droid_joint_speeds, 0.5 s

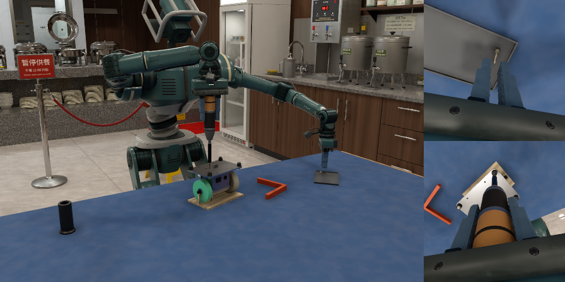R joints 104 23 -88 83 -79 99 76, 495 -83 325, 0 0 -100, -26 -97 0, 37. L joints 37 68 -48 78 -105 78 -124, 432 511 44, 0 0 -100, -79 61 0, 11. Torso joints 398. Base. Camera 1632 -723 590, -84 48 -26, 50 87 -1

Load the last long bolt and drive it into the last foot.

[-0.04, 0.01, -0.02, 0.02, -0.03, -0.04, 0.01, 0.72, -0.05, -0.06, -0.03, -0.08, -0.03, -0.10, -0.03, 0.91, 0.000, 0.000, 0.000, 0.000]
